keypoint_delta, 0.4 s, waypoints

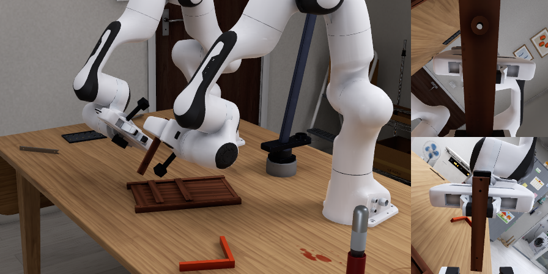R -184 580 1803, 62 0 -79, -60 -64 -47, 34. L -112 560 1738, -62 8 78, -65 -61 -45, 20. Camera 774, 0 31 95, 100 -2 0

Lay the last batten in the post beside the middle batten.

R509502490500498500499498500 L492503520514494508486470491
